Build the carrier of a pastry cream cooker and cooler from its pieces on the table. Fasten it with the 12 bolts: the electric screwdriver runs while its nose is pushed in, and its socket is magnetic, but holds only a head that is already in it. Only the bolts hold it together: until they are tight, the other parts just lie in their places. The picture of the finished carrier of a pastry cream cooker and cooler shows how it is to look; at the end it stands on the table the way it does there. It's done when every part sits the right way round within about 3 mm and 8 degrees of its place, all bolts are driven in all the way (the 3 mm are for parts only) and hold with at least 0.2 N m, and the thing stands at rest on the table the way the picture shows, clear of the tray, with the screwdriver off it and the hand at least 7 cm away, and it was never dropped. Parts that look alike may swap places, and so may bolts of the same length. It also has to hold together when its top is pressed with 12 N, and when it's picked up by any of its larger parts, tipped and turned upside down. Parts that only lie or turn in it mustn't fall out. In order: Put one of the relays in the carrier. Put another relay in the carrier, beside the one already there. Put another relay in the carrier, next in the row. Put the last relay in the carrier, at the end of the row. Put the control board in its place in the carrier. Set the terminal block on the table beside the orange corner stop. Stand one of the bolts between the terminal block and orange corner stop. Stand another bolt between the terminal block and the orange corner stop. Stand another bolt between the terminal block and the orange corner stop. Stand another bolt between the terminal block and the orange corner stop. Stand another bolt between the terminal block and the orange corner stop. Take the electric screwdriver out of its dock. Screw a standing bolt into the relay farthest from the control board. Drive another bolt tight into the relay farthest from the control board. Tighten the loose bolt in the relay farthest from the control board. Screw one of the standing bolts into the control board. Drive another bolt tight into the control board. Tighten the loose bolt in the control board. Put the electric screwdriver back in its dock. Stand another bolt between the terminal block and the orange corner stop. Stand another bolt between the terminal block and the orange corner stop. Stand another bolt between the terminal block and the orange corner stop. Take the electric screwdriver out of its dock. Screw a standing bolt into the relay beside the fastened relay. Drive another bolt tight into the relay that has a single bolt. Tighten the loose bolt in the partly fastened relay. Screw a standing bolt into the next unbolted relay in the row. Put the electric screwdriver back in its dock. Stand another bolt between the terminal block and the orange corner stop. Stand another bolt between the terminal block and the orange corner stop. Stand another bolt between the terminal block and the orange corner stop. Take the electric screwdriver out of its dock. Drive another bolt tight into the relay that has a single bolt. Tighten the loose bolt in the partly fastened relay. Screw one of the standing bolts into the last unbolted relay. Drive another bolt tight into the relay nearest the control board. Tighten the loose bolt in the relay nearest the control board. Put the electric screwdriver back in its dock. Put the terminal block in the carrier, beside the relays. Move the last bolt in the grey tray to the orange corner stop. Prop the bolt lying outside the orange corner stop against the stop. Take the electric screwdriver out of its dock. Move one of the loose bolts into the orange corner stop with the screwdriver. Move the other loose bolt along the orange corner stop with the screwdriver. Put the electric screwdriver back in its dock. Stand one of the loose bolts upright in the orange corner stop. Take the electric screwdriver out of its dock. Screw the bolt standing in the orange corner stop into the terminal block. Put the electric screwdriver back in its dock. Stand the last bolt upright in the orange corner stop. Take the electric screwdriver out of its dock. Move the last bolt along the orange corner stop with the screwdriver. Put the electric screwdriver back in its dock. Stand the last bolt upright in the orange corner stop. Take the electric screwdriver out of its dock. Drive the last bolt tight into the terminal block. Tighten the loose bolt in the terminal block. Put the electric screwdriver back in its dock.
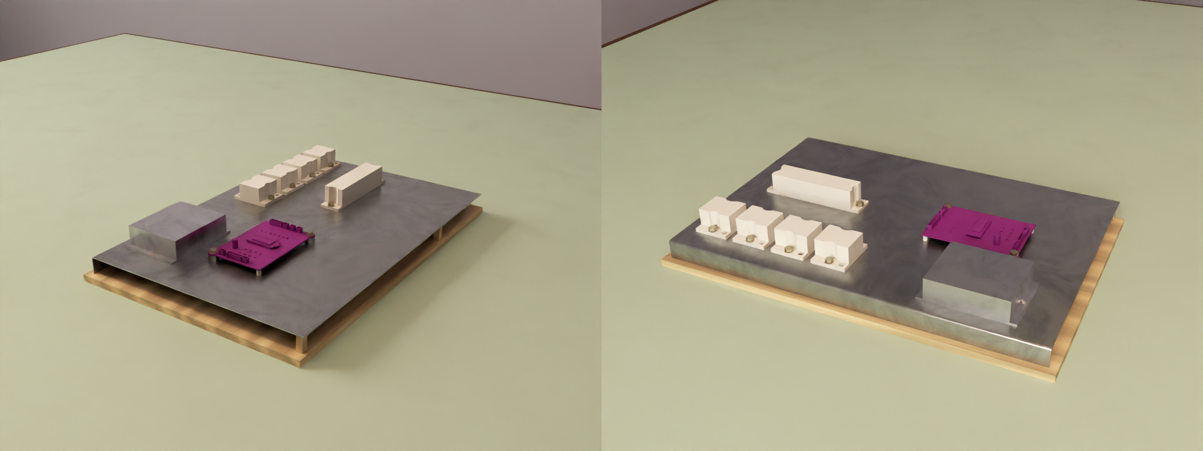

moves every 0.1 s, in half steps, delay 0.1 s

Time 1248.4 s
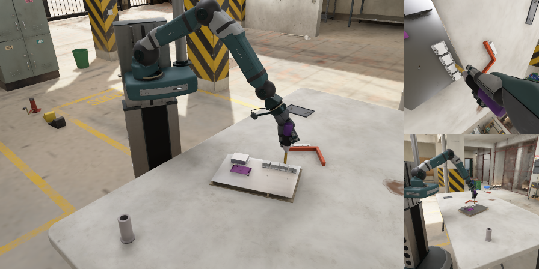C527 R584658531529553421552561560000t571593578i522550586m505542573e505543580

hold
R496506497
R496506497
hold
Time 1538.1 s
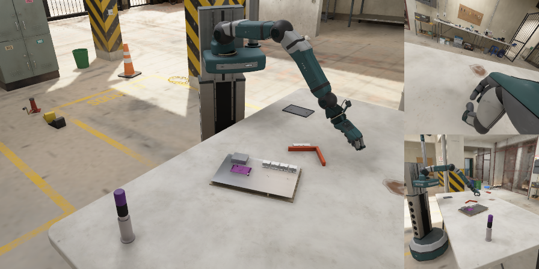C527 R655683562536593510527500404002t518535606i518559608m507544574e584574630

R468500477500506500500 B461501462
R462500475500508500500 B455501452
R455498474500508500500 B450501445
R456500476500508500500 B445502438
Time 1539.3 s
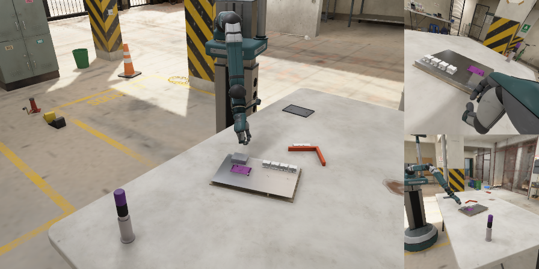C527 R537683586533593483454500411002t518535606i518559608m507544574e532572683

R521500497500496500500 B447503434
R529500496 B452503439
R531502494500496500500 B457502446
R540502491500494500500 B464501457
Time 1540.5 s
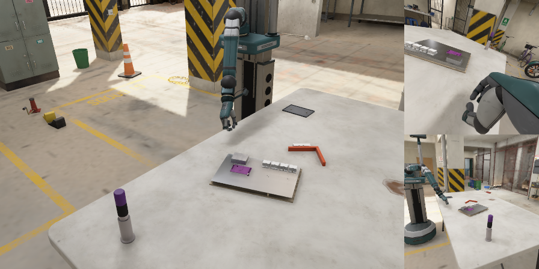C527 R533684615531593479442501419002t518535606i518559608m507544574e541574714

R511498501500498500500 B462500501
B455500501
R506496500 B448500501
B443500501
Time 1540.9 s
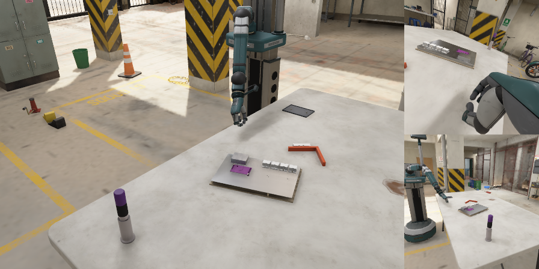C527 R549683628531593479443501418002t518535606i518559608m507544574e556574727

B438500501
B435500500
R497500500 B431500500
R498500501 B431500500
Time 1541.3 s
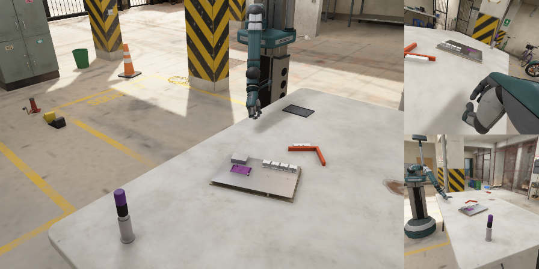C527 R567683645531593479443501418002t518535606i518559608m507544574e571574741

B431500500
B432500500
B434500500
B438500499
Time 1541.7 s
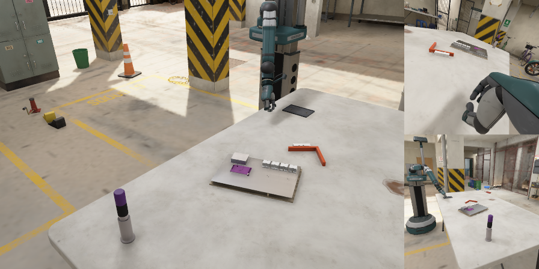C527 R592683667531593479443500418002t518535606i518559608m507544574e599574766

B444500499
B449500500
B455500500
B463500500
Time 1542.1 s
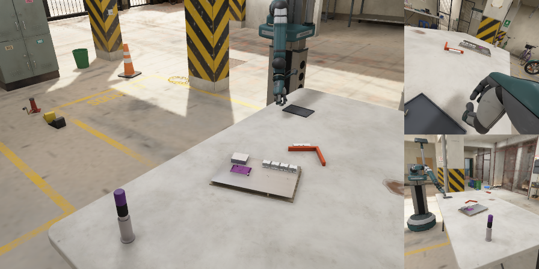C527 R609683683531593479442500418002t518535606i518559608m507544574e616574781

B472500500
B480500500
B489500500
hold
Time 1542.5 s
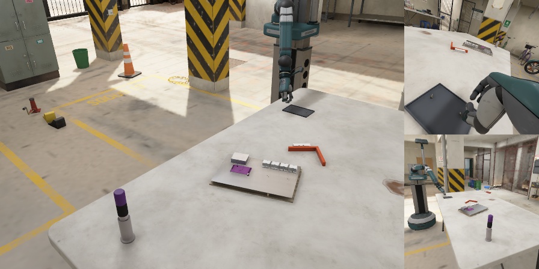C527 R616683689531593479443500418002t518535606i518559608m507544574e623574787

R494500500
hold
R498498501
hold
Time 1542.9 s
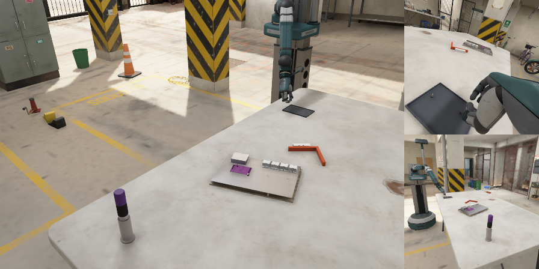C527 R615683689531593479443500418002t518535606i518559608m507544574e623574788

hold
hold
R501500502
R503500500
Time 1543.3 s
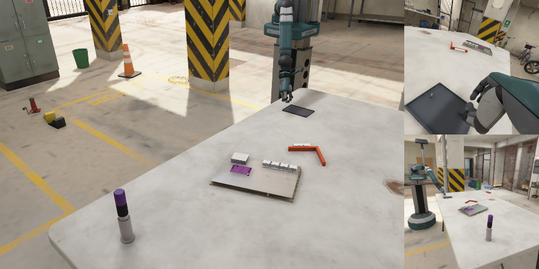C527 R615683689530593479442500418002t518535606i518559608m507544574e622574788

hold
R498500501
hold
hold
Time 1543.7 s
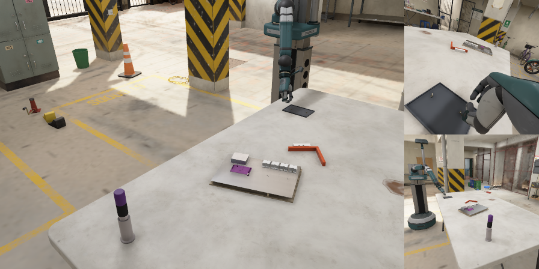C527 R615683689530593479442500418002t518535606i518559608m507544574e622574788

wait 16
R504510502
R510524502499500498500
R511532504497502497500
R510534505
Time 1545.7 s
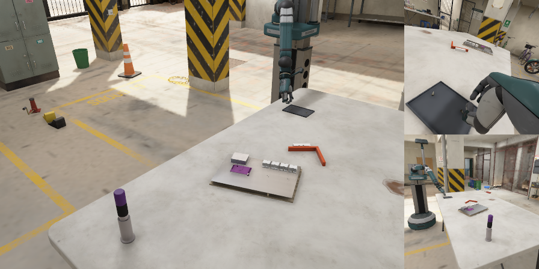C527 R616686689531593479442500418002t518535606i518559608m507544574e623575787

R505528503
R504522502
R503518500
R500518500
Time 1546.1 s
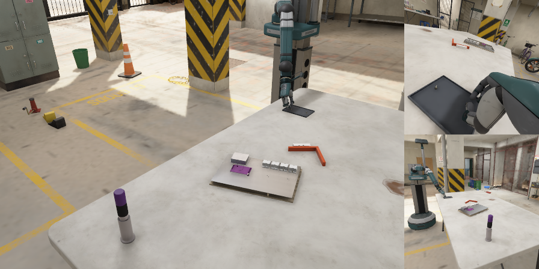C527 R618692690532592478442500419002t518535606i518559608m507544574e623580787

R498516501
R498512501
R498510501
hold
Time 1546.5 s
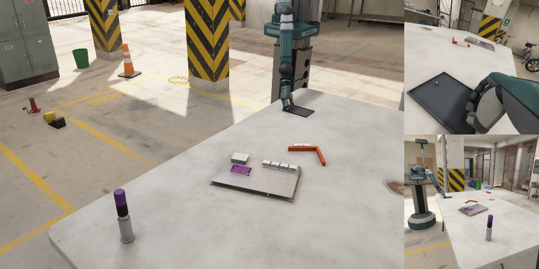C527 R618696690532592478442500419002t518535606i518559608m507544574e623584787

hold
hold
Ri500501501
hold
Rt499500501
hold
hold
hold
hold
hold
hold
Ri499501500
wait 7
Ri499500501
Rt498500500
hold
Rt499500500i500499500
Rt500504500i500495500
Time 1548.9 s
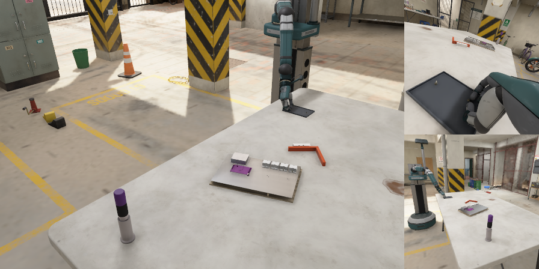C527 R617696690532592478442500419001t517535606i518559608m507544574e623584787

Rt501504500i501495500
R502502499i501495500
Ri501495499
Rt500501500i500497500
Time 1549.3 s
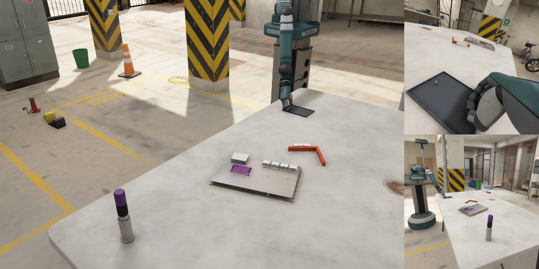C527 R617696690532592478442500419000t518539606i519554608m507544574e623584787

R500498500t500503500
R500494500t500499500
R500488500t500500499i500498499m500500498
R500482500t501502499i501496498m500500497
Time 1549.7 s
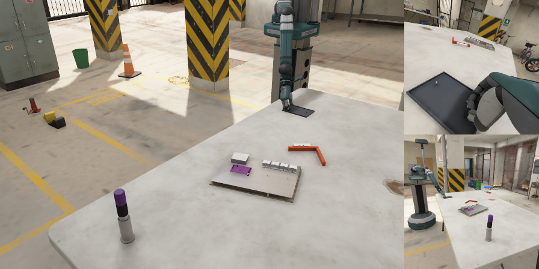C527 R617694690532592478442500419000t517539606i519552608m507544574e623583787

R500480500
R500478500m500500497
R500480500t500502499m500500497
R500486500i500498498
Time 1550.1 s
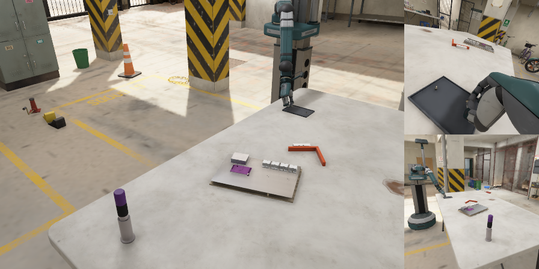C527 R617691690532592478442500419000t518539607i519551608m507544570e623580787

hold
hold
hold
hold
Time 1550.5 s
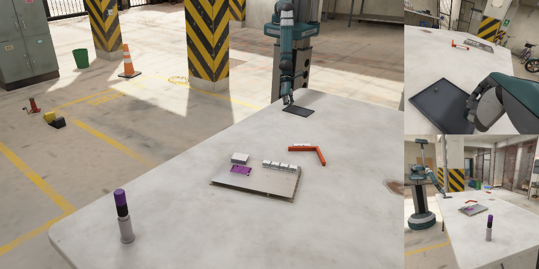C527 R617689690532592478442500419000t518539606i519552608m507544569e623578787

hold
hold
hold
hold
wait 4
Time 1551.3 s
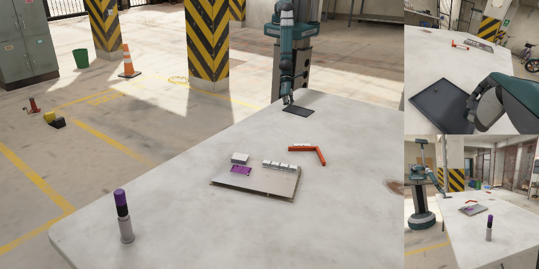C527 R617689690532592478442500419000t518539606i519551608m507544569e623578787

hold
hold
Ri500498499
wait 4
R508492506499500498500
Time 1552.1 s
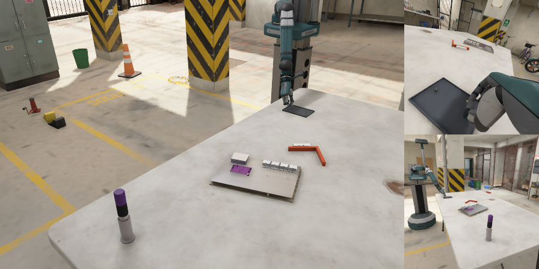C527 R617689690532592478442500419000t518539606i519551608m507544569e623578787

R524478513497500497500
R543468526497498497500t500503498
R559466539496496495500
R573474549496494495500
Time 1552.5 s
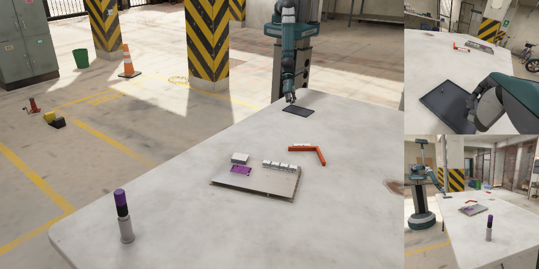C527 R622685693533591476442500418000t518539606i519551608m507544569e626572787

R578486555498494494500
R578496555498494494500
R576498553498492494500
R576498556498492494500
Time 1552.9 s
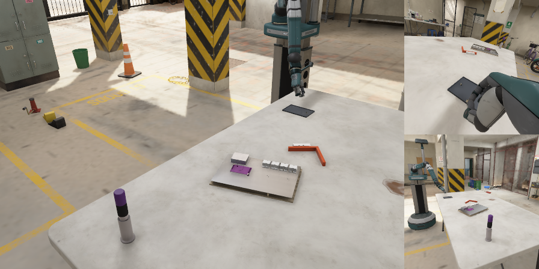C527 R638682704538589475446500416000t518539606i519552608m507544569e633561789

R580496558498492494500
R575498557498492494500
R565498552498492494500
R552496543499494496500
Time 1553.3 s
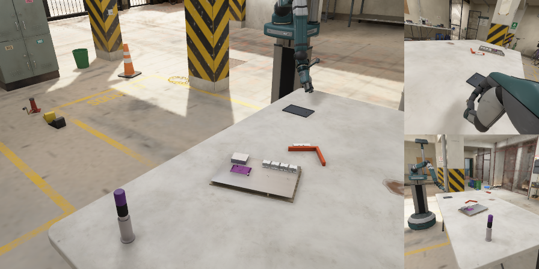C527 R656681718543587476451500413000t518539606i519552608m507544569e642555792

R539494530499496496500
R525496521
hold
R504498502500498500500
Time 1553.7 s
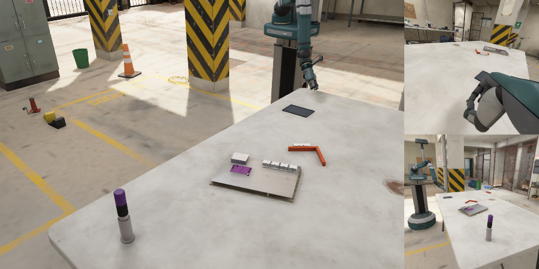C527 R663680724546585476454500411000t518539606i519552608m507544569e645554793

hold
hold
hold
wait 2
B502500501
